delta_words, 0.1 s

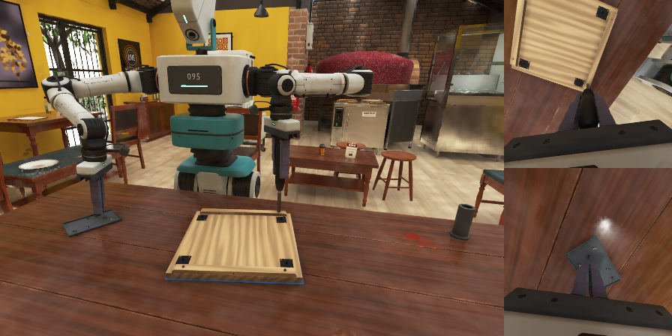R -485 401 796, -9 100 0, 6 0 -100, 6. L 89 278 808, 2 100 1, -43 0 90, 30. Base. Camera 440, 0 31 95, 100 -1 0

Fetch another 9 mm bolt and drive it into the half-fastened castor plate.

R down 2 open 2 L down 3 tipaway 0 close 30
